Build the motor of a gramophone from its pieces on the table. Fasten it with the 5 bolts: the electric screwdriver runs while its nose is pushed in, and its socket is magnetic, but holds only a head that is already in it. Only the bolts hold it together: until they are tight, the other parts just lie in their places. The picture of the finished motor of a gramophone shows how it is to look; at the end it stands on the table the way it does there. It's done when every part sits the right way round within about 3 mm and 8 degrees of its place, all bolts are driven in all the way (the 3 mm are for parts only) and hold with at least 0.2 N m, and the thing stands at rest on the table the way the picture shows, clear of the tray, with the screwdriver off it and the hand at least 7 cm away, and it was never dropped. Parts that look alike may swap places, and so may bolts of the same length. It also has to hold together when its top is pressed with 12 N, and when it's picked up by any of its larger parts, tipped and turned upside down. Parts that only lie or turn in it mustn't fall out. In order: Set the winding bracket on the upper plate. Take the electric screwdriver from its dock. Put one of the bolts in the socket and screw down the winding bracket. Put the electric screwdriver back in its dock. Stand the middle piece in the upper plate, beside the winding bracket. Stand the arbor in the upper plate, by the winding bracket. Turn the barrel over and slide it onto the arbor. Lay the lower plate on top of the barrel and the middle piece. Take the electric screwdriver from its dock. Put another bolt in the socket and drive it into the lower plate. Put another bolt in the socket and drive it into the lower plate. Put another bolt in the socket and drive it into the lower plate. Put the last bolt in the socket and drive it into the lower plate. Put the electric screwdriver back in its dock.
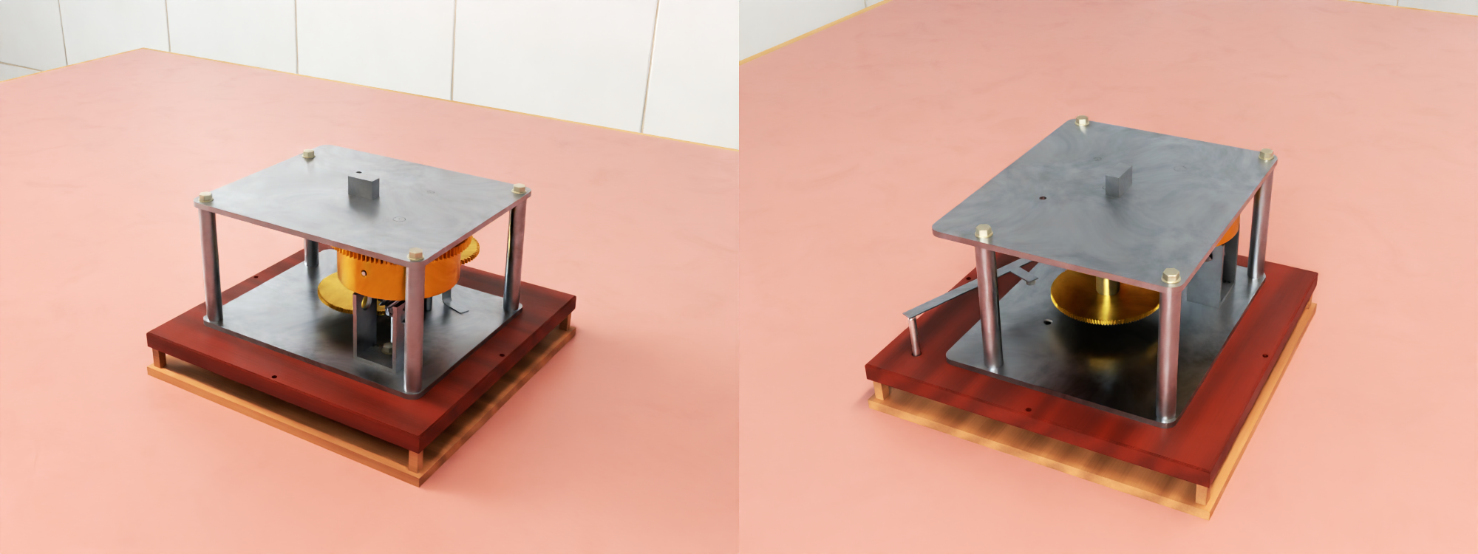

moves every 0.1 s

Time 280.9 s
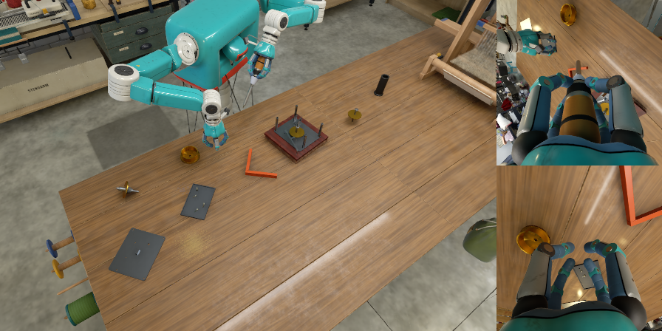C552 R471740461501600500523500403024t500481623i519500623m500519623r482500623e402666461 L511699518465579450455532583027t500520621i520500621m500479622r479500622e575674598

Li471503482m498530481r530503481
Li471503482m498530481r530503481
Li471503482m498530481r530503481
Li471503482m498530481r530503481
Li471503482m498530481r530503481
Li471503482m498530481r530503481
Li471503482m498530481r530503481
Li471503482m498530481r530503481
Li471503482m498530481r530503481 B500500499
R497498501 L498497500i471503482m498530481r530503481 B500500492
R490498500500502500500 L494497497499502500500i471503482m498530481r530503481 B500500478
R479498500500504500500 L487497494499505500500i471503482m498530481r530503481 B500500462
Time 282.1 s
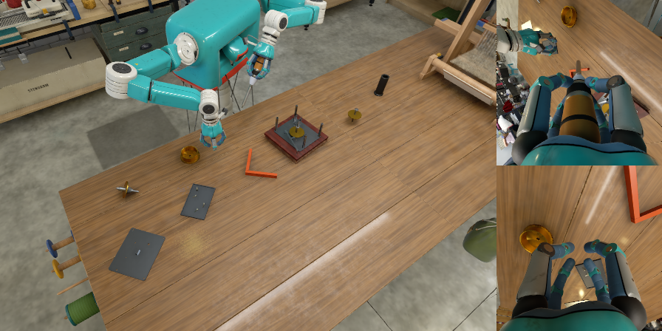C552 R466740461500600500519500402024t500481623i519500623m500519623r482500623e397664464 L509699516463579451458533585027t500520621i520500621m500479622r479500622e574674595

R472499500500505500500 L482497493500506500500i471503482m498530481r530503481 B500498451
R473499500500506500500 L483498492500505500500i471503482m498530481r530503481 B500497442
R477499500500505500500 L486498492500504500500i471503482m498530481r530503481 B500495434
R480498502500504500500e492485516 L486498494500504500500i471503482m498530481r530503481 B501494430
R484498502 L488498497500503500500i471503482m498530481r530503481 B501491431
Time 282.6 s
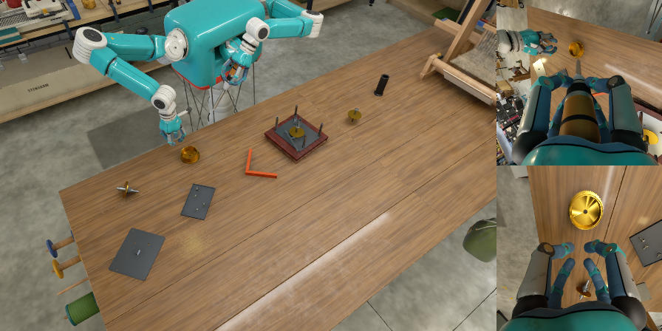C552 R425740469500600499487499401024t500481623i519500623m500519623r482500623e367652495 L482699507449579466487533594027t500520621i520500621m500479622r479500622e566674566

R492499498 L493498497i471503482m498530481r530503481 B500489435
R499499496 L499497497500499500500i471503482m498530481r530503481 B500487442
R505498494500498500500 L503497498500498500500i471503482m498530481r530503481 B499485451
R510498491500497500500 L507498499500497500500i471503482m498530481r530503481 B498483463
R514498490500496500500 L510498499500496500500i471503482m498530481r530503481 B498482472
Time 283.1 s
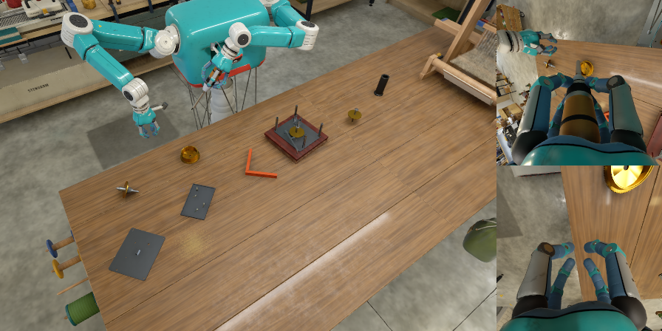C552 R402740477500600500469500405024t500481623i519500623m500519623r482500623e351653517 L466699505444579476505532595027t500520621i520500621m500479622r479500622e559674546

R515498490500496500500 L511498499500495500500i471503482m498530481r530503481 B499481483
R516499489500495500500 L512498499500495500500i471503482m498530481r530503481 B504480494
R516498490500495500500 L512497501499496500500i471503482m498530481r530503481 B516479499
R515499490500496500500 L511498500500496500500i471503482m498530481r530503481 B525479512
R520500486500496501500 L516500495501496500500i471503482m498530481r530503481 B524480520
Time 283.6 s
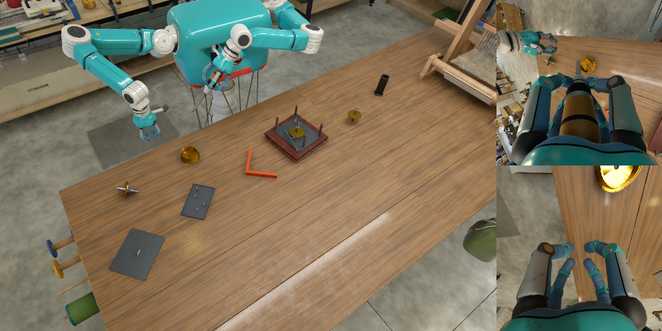C552 R404740473501600499470500405024t500481623i519500623m500519623r482500623e350662510 L467698501444579475504533594027t500520621i520500621m500479622r479500622e565673537

R518498491500496500500 L514498499500496500500i471503482m498530481r530503481 B514480522
R508496499 L505495507i471503482m498530481r530503481
R501497505 L500495507i471503482m498530480r530503480
R491499506500502500500 L493499501500502500500i471503482m498530481r530503481
R487500506500503500500 L491500498501503500500i471503482m498530481r530503481
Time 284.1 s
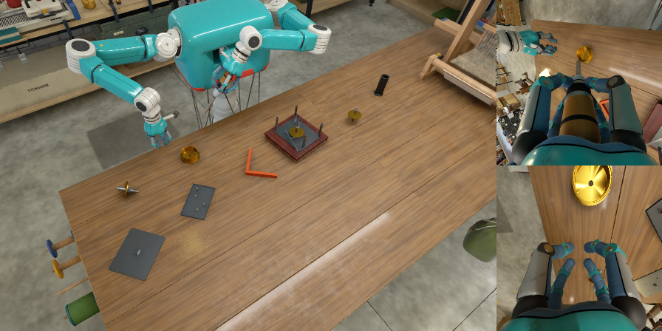C552 R415740463500600500477500403024t500481623i519500623m500519623r481500623e355666499 L476699496446579471497533594027t500520621i520500621m500479622r479500622e570673539

R491499506 L494498501500502500500i471503482m498530481r530503481
R496498504500501500500 L497496503i471503482m498530480r530503480
R498498502 L499497501500501500500i471503482m498530480r530503480
Li471503482m498530481r530503481
Li471503482m498530481r530503481
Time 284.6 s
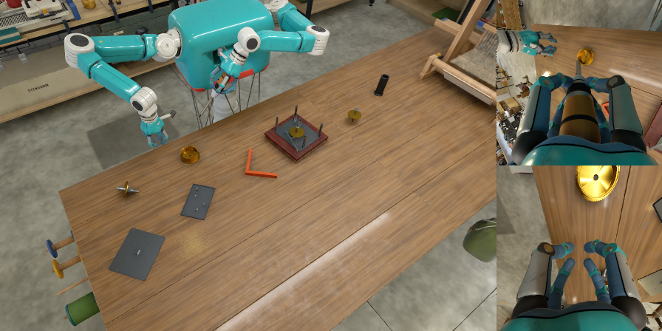C552 R412740465500600500475500403024t500481623i519500623m500519623r481500623e354663501 L475699496445579473500532595027t500520621i520500621m500479622r479500622e568673538

Li471503482m498530481r530503481 B500500500
L500498501i471503482m498530480r530503480
Li471503482m498530480r530503480
Li471502482m498530481r530503481
Li471502482m498530481r530503481
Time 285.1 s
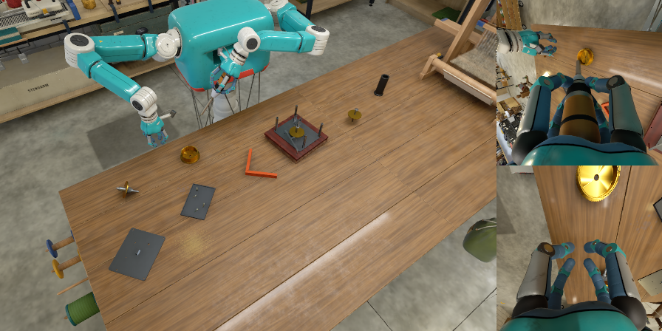C552 R412740465500600500475500403024t500481623i519500623m500519623r481500623e354663501 L475699496445579473500532595027t500520621i520500621m500479622r479500622e568673538

Li471502482m498530481r530503481
Li471502482m498530480r530503480
Li471502482m498530480r530502480
Li471502482m498530481r530502481
Li471502482m498530481r530502481
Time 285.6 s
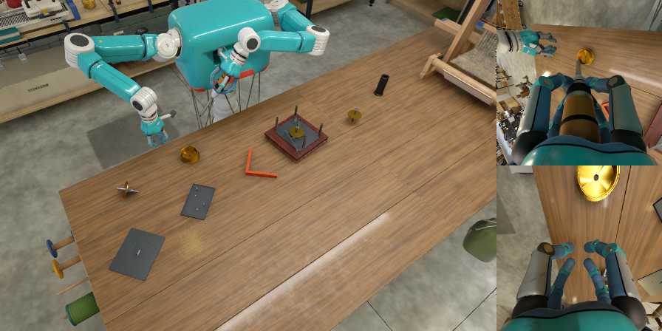C552 R412740465500600500475500403024t500481623i519500623m500519623r481500623e354663501 L475699496445579473500532595027t500520621i520500621m500479622r479500622e568673538

Li471502482m498530481r530502481
Li471502482m498530480r530502480
Li471502482m498530480r530502480
Li471502482m498530480r530502480
Li471502482m498530481r530502481
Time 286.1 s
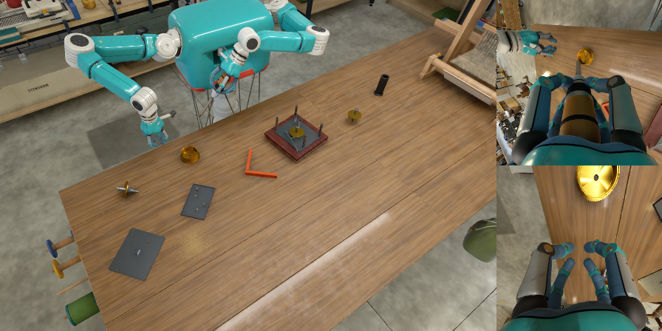C552 R412740465500600500475500403024t500481623i519500623m500519623r481500623e354663501 L475699496445579473500532595027t500520621i520500621m500479622r479500622e568673538

Li471502482m498530481r530502481
Li471502482m498530480r530502480
Li471502482m498530480r530502480
Li471502482m498530480r530502480
Li471502482m498530481r530502481
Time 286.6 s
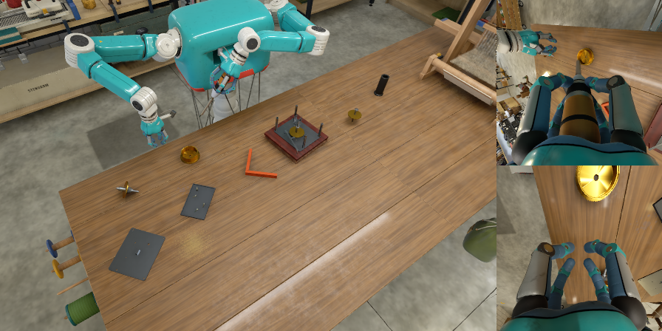C552 R412740465500600500475500403024t500481623i519500623m500519623r481500623e354663501 L475699496445579473500532595027t500520621i520500621m500479622r479500622e568673538

Li471502482m498530481r530502481
Li471502482m498530480r530502480
Li471502482m498530480r530502480
Li471502482m498530480r530502480
Li471502482m498530481r530502481
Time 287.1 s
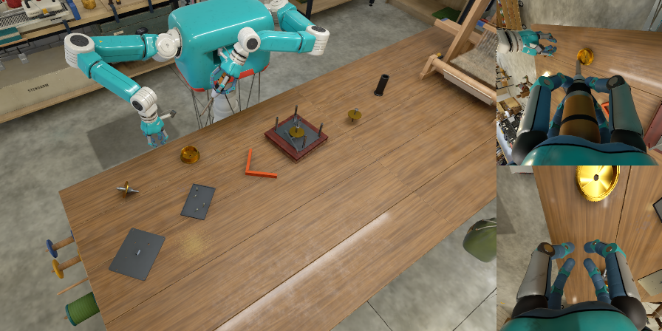C552 R412740465500600500475500403024t500481623i519500623m500519623r481500623e354663501 L475699496445579473500532595027t500520621i520500621m500479622r479500622e568673538

Li471502482m498530481r530502481
Li471502482m498530480r530502480
Li471502482m498530480r530502480
Li471502482m498530480r530502480
Li471502482m498530481r530502481
Li471502482m498530481r530502481
Li471502482m498530480r530502480
